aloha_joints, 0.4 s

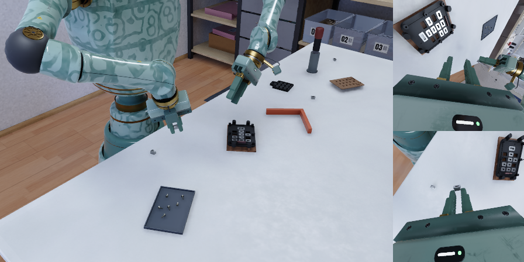R joints 85 49 -106 113 -109 64 -99, 384 -144 864, -11 36 -93, 62 76 22, 13. L joints 85 44 -108 106 -81 35 33, 430 64 894, 0 -70 -71, 0 -71 70, 28. Torso joints 339. Base. Camera 1016 -773 1446, -55 62 -55, 75 66 0
[1.480, 0.775, -1.879, 1.848, -1.417, 0.615, 0.576, 0.26, 1.476, 0.852, -1.849, 1.974, -1.899, 1.110, -1.731, 0.12, 0.339, 0.000, 0.000, 0.000]

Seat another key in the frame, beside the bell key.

[1.462, 0.761, -1.878, 1.839, -1.422, 0.593, 0.581, 0.26, 1.319, 0.737, -1.657, 1.879, -1.833, 0.948, -1.195, 0.09, 0.339, 0.000, 0.000, 0.000]
